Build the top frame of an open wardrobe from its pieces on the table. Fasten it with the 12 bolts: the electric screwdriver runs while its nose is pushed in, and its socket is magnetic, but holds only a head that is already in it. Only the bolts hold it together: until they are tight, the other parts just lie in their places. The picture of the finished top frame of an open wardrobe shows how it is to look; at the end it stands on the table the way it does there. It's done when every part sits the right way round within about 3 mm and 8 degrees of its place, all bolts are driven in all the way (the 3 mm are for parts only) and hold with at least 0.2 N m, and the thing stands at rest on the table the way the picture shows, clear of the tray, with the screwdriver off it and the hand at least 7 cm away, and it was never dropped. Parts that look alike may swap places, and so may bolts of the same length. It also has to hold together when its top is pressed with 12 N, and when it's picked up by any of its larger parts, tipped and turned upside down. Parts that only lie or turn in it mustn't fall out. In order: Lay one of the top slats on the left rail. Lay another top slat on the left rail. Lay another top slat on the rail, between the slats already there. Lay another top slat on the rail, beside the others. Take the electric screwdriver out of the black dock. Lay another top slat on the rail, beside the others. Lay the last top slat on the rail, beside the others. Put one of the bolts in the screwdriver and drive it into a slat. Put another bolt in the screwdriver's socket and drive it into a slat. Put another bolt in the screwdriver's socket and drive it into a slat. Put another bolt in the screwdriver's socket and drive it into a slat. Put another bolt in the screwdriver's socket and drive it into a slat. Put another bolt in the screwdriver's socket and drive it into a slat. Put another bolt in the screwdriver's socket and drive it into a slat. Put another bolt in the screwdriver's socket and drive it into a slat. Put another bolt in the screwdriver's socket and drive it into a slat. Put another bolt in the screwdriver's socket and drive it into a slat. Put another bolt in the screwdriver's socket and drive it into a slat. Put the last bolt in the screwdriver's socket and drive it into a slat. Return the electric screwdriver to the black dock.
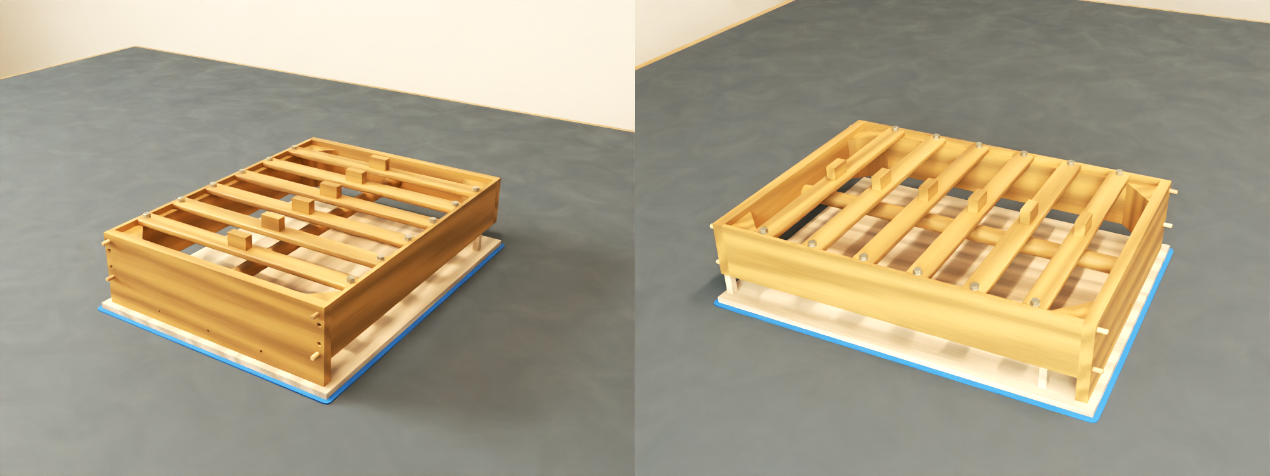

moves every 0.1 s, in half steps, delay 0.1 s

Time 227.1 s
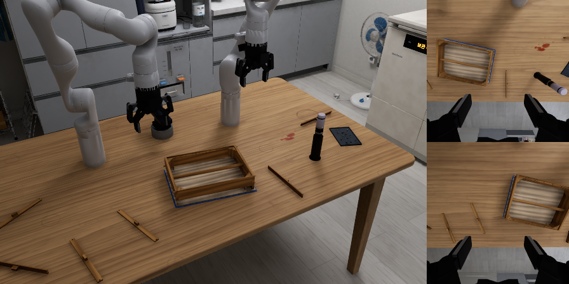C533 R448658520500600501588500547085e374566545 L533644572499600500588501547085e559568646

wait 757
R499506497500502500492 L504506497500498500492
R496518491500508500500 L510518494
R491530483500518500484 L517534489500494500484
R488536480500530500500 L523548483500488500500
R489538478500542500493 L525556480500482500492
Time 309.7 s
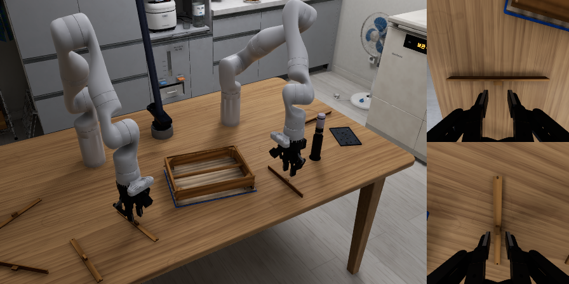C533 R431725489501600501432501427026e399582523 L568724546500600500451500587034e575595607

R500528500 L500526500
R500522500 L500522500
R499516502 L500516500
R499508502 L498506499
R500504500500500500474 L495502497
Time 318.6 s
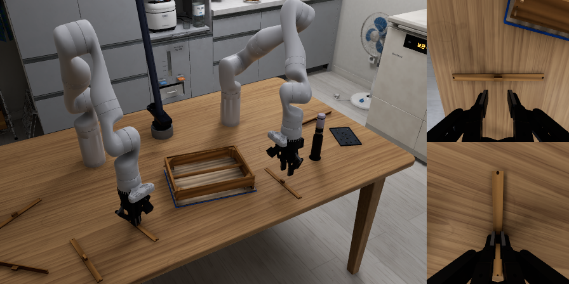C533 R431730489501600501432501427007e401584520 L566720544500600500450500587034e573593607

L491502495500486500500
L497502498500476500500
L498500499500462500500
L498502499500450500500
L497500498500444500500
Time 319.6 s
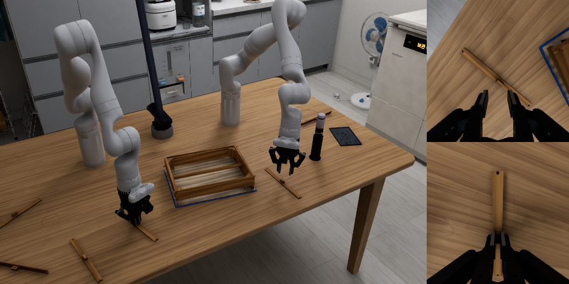C533 R431730489501600501432501427007e401584520 L564721543499600500402499522027e563589603

L500500500500440500500
L498500499500440500500
L498502499500442500500
L497502498500446500500
L498500499500454500500
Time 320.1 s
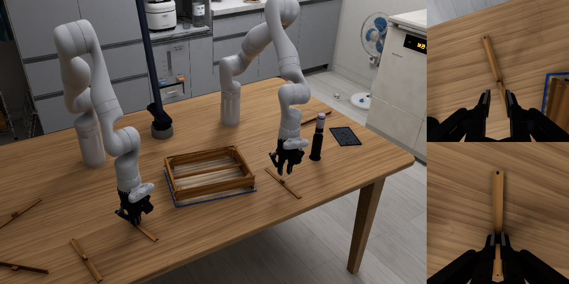C533 R431730489501600501432501427007e401584520 L563721543499600500405499468026e557587600

L500500500500464500500e489496499
L497502501501478498500
L496506500501488498500
L495510497
L498512499
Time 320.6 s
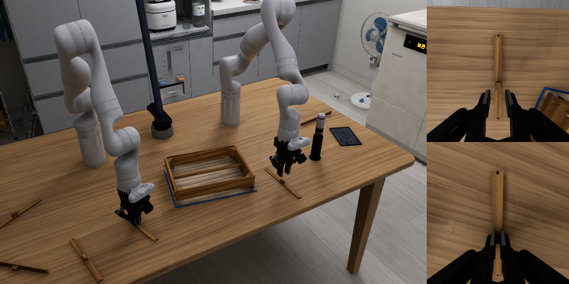C533 R431730489501600501432501427007e401584520 L563722543500600500413500450026e554587599

L498508499
hold
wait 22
L500502500
L500512500
L502524501
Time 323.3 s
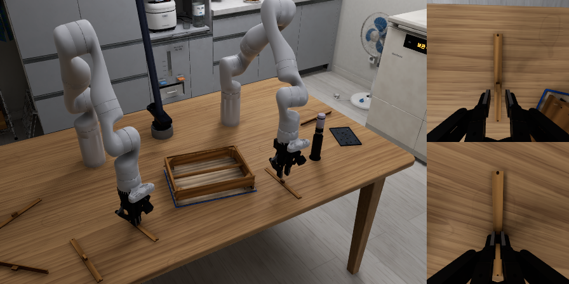C533 R431730489501600501432501427007e401584520 L563723543500600500413500450026e554588598

L501530503
L500526500
L499518497
L498514499
hold
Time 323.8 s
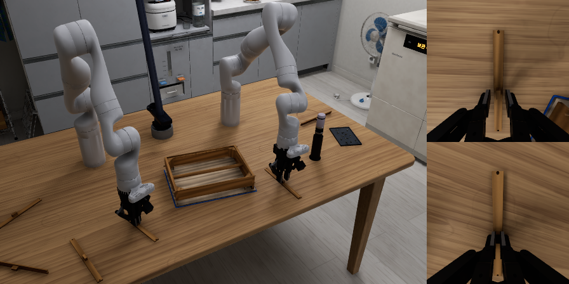C533 R431730489501600501432501427007e401584520 L563730543500600500413500450026e555592595

hold
hold
L500500500499500502474
hold
L502500501500500500500
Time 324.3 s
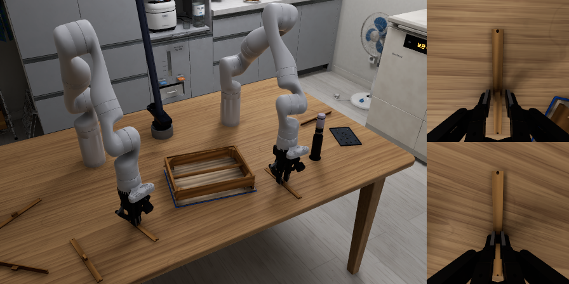C533 R431730489501600501432501427007e401584520 L563731543499600500413499450018e556592595

hold
hold
hold
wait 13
L500492500
L500476500
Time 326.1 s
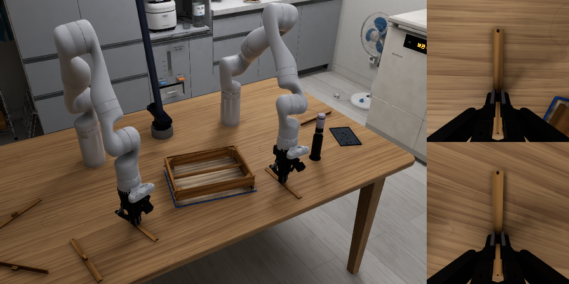C533 R431730489501600501432501427007e401584520 L563730543499600500413500451007e556591595

L498452499
L493426501
L481410505500502500500
L460406510502506501500
L432424519503510502500
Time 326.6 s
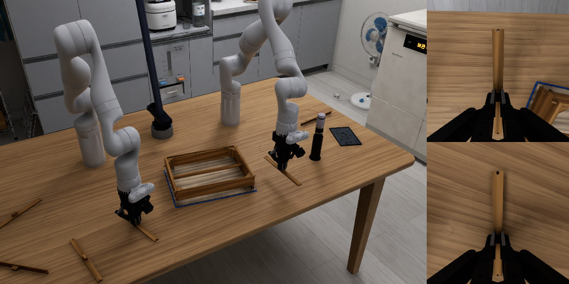C533 R431730489501600501432501427007e401584520 L558711544499600500412499452007e550581605

L408446525504514500500
L398472530506516501500
L394490530505518503500e464484512
L396502531503518502500
L397510529503516502500
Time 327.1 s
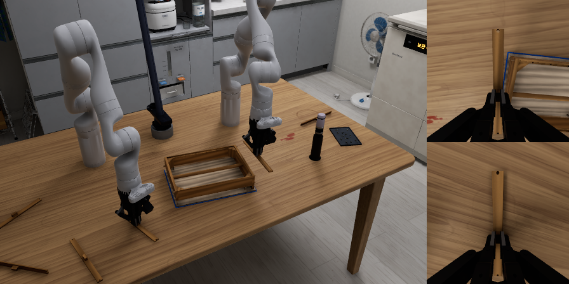C533 R431730489501600501432501427007e401584520 L532703551498600503406500465007e539574610

L411516524503512502500
L435522519503508502500
L459524512502504501500
L478524506
L493520505
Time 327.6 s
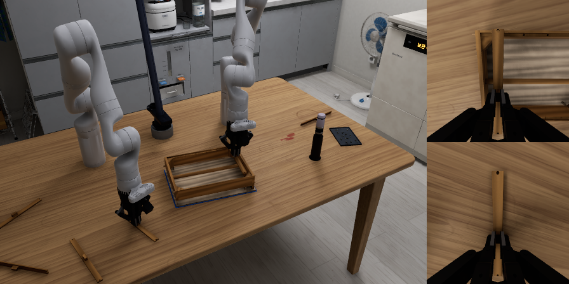C533 R431730489501600501432501427007e401584520 L517709556498600505404500472007e533575607

L499514502
L499508497
hold
hold
hold
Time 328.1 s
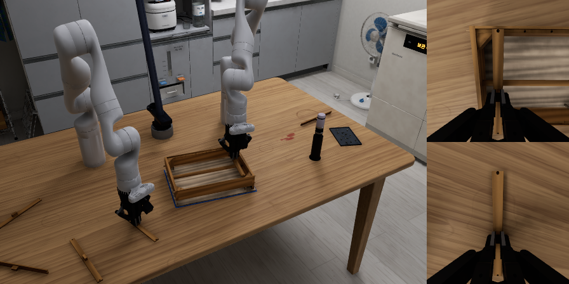C533 R431730489501600501432501427007e401584520 L517711556498600505404499471007e533576605

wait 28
L500502500
L500506500501502498500
L499510502
L500508500501500498500
L501506498
L502502497
